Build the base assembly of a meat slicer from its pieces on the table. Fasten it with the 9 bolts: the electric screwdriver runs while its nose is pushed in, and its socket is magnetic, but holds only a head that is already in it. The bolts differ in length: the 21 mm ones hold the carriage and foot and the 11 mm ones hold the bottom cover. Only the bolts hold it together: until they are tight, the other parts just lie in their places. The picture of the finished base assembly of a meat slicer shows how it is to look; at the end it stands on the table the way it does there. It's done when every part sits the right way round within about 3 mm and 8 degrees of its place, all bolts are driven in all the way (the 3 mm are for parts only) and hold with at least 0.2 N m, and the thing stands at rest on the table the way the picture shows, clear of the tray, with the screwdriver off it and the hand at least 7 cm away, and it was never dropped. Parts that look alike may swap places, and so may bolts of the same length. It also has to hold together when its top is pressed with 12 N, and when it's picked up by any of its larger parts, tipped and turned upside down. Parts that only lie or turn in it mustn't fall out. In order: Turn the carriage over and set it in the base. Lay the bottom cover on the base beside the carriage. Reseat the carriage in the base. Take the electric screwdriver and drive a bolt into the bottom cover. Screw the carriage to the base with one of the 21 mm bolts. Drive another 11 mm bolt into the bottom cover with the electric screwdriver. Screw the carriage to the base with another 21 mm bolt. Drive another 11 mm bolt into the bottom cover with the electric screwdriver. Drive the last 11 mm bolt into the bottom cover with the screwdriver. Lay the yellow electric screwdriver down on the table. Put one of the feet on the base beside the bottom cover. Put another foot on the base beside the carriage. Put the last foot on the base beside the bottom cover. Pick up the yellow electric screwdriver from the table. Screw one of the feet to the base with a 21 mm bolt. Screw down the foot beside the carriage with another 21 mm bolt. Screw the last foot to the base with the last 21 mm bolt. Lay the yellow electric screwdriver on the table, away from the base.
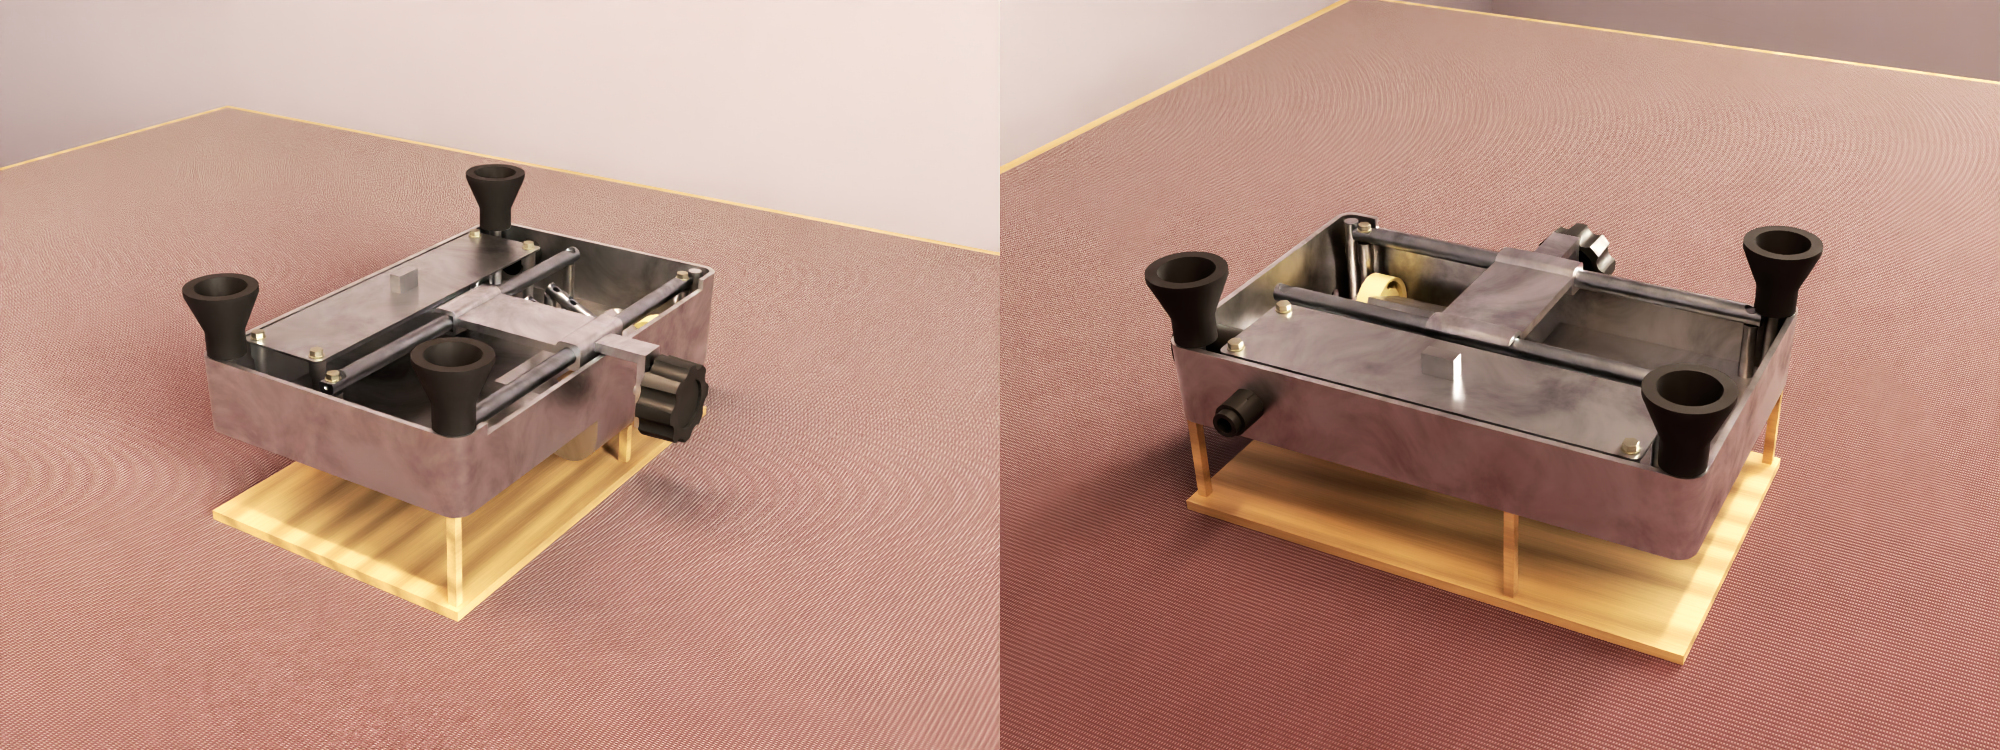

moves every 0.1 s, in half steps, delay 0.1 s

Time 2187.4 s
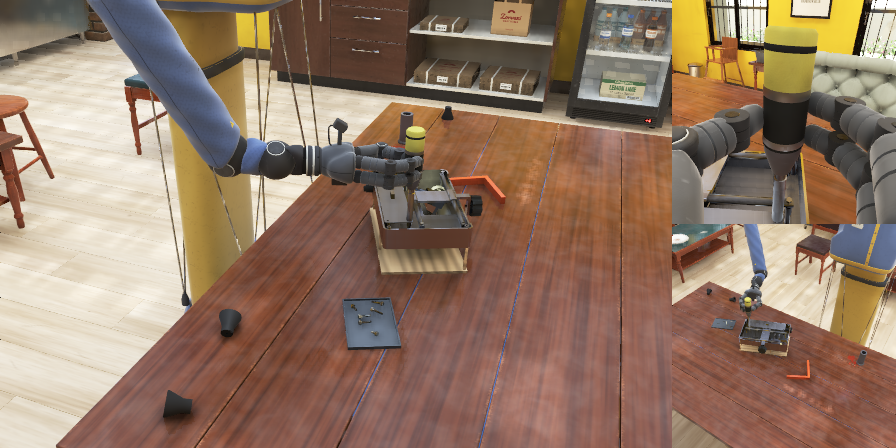C529 R536630546600505506506500400030t500474676i515527678m485527678e407530514

hold
R498502502
hold
Rm500483494
hold
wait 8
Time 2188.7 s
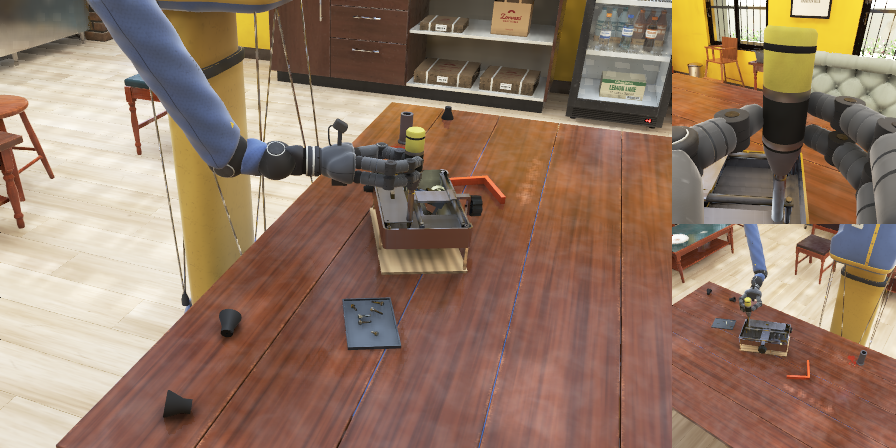C529 R536630546600505506506500400030t500473677i515527678m485527678e408530514

Re368558549
Re368558549
Re368558549
Re368558549
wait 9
R498498504
R498492504
R498490502
R498492502t500521492
Rt500514496i500489497m500489497
Rt500503499i500497499m500497499
